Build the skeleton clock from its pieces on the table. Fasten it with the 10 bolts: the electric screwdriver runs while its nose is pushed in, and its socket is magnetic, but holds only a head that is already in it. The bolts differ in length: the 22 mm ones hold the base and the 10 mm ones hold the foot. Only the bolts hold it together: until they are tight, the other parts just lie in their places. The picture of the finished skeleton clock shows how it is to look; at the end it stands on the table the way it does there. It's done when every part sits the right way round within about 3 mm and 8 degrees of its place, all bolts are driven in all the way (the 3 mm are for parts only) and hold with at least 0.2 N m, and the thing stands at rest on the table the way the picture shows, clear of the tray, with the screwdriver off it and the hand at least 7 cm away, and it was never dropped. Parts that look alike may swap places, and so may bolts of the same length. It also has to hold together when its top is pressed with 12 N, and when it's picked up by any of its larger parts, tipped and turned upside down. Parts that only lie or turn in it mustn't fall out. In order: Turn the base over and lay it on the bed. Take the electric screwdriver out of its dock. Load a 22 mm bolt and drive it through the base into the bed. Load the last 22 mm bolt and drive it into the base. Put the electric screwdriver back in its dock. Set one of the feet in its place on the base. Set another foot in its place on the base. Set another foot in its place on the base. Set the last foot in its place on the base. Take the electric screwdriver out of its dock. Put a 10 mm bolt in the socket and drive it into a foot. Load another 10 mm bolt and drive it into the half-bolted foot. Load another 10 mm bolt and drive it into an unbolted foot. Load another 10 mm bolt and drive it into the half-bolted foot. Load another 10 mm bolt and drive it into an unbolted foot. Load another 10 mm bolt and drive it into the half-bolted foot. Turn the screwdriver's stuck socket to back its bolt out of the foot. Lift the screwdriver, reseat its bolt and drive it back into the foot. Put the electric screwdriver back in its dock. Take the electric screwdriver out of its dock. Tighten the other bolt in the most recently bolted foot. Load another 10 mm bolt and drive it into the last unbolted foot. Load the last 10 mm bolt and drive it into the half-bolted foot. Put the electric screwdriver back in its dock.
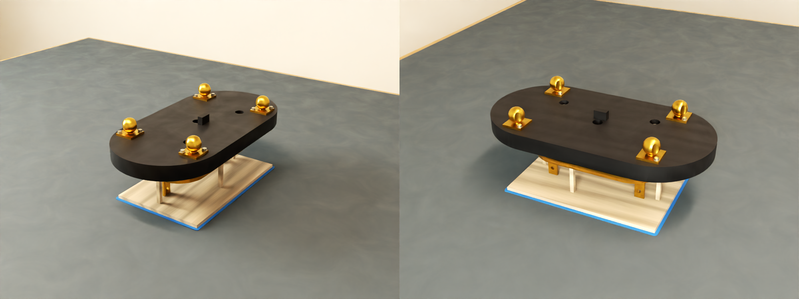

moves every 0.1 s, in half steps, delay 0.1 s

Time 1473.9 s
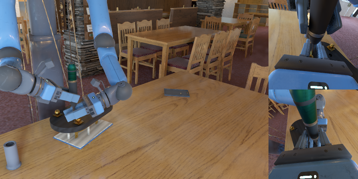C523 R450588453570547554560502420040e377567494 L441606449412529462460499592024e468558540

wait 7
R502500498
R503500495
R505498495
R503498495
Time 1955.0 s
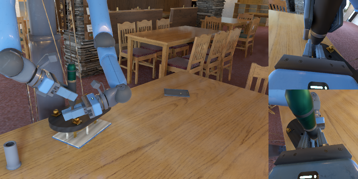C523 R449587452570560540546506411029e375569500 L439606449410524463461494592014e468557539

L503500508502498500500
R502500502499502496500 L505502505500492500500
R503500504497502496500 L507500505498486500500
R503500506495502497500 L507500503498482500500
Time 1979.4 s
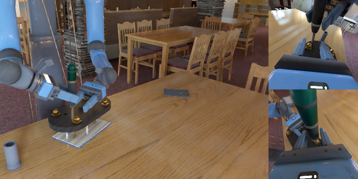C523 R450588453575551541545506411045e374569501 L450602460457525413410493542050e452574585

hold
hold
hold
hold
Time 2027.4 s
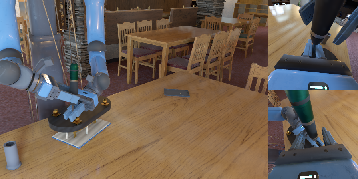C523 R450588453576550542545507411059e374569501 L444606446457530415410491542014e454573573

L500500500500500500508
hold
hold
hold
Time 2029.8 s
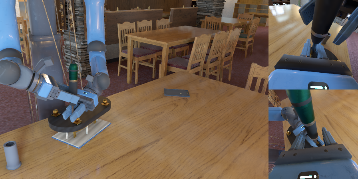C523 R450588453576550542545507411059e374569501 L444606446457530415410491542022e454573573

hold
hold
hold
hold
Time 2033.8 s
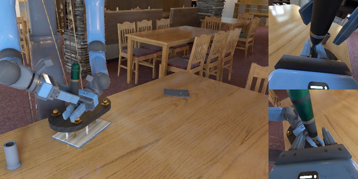C523 R450588453576550542545507411059e374569501 L444606446457530415410491542022e454573573

hold
hold
hold
hold
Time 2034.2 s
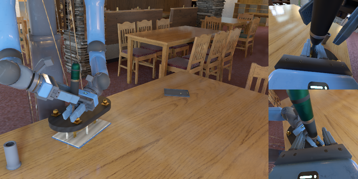C523 R450588453576550542545507411059e374569501 L444606446457530415410491542022e454573573

hold
hold
hold
hold
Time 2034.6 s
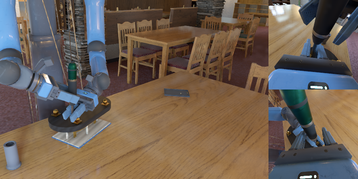C523 R450588453576550542545507411059e374569501 L444606446457530415410491542022e454573573

hold
R500500502 L498500502500508500500
R501500504496500501500 L495500505498520500500
R501500504494500501500 L493498505496530503500
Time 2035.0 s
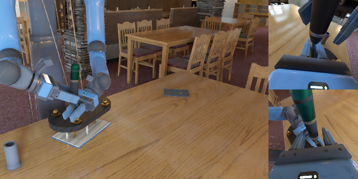C523 R450588453576550542545506411059e374569501 L444606446454529417412492546022e454572572

R501500504494498501500 L493498505496532503500
R501500504496498501500 L493498505496532503500
R501500504496500501500 L491498505496532503500
R500500502496500501500 L491498505496532501500
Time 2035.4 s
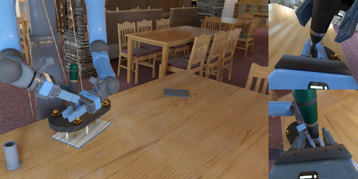C523 R450588454575552540546503411059e374570502 L442606447434526429425492566022e458570564

L493498507496532501500
L495498507496532503500
L495498505498532502500
L497498505498532500500
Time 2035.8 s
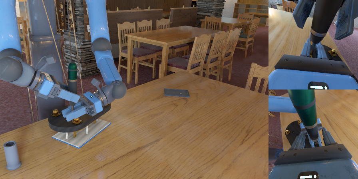C523 R450588454575553539546502411059e374570503 L440606449419523446443494582022e463566553

L497500507496532501500
L497500507496524501500
L499498504
R498498502
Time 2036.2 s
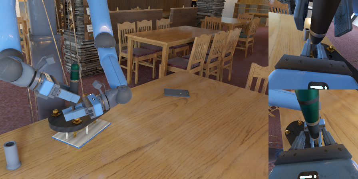C523 R450588454575553539546502411059e374570503 L440606450410521462460496592022e469557539

hold
hold
hold
hold
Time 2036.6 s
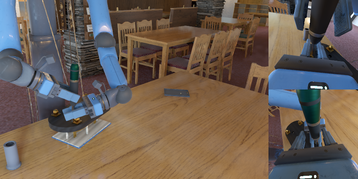C523 R450588454575553539546502411059e374570503 L440606450410521462460496592022e469557539

hold
hold
hold
hold
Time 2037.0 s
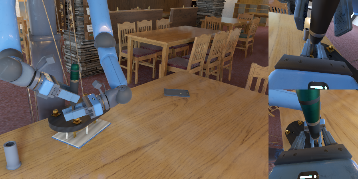C523 R450588454575553540546502411059e374570503 L440606450410521462460496592022e469557539

hold
hold
hold
hold
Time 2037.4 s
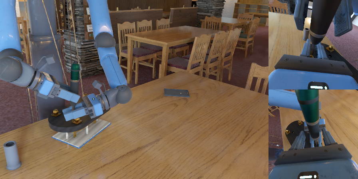C523 R450588454575553539546502411059e374570503 L440606450410521462460496592022e469557539

hold
hold
hold
hold
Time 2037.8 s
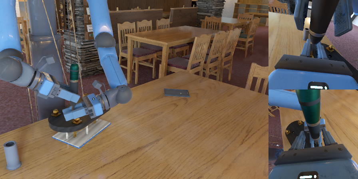C523 R450588454575553539546502411059e374570503 L440606450410521462460496592022e469557539

hold
hold
L500498500500500500478
hold
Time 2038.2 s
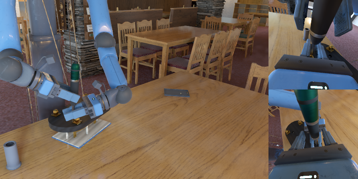C523 R450588454575553539546502411059e374570503 L440606450410521462460496592022e469557539

hold
L500500500
hold
hold
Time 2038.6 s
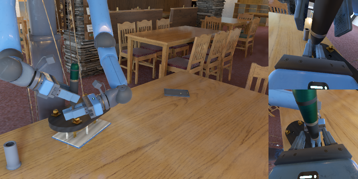C523 R450588454575553539546502411059e374570503 L440605450410521462460496592014e469557539

hold
hold
hold
hold
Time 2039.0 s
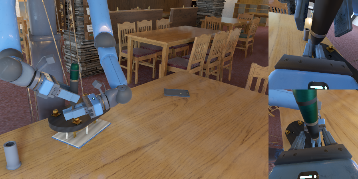C523 R450588454575553539546502411059e374570503 L440605450410521462460496592014e469557539

L500500498500498500500
L502500498500490500500
L501500496500486500500
L502500498500484500500
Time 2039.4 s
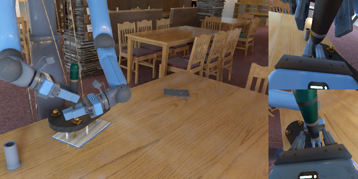C523 R450588454575553539546502411059e374570503 L440606449412521458456495590014e468558541

L504500497500484500500
L504500497500484500500
L504500497500484500500
L504500497500484500500
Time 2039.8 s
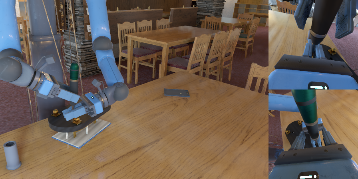C523 R450588454575553540546502411059e374570503 L440606449417522448446495584014e465563548

L504500499500484500500
L504500499502482500500
L504500499502484500500
L504500499502484500500
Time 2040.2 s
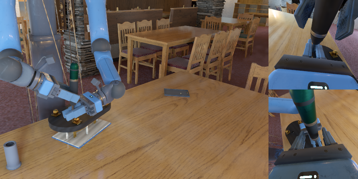C523 R450588454575553540546502411059e374570503 L441606448425522438436495576014e462567555

L504500501502484500500
L504500501502484500500
L506500501502484500500
L506502501502484500500
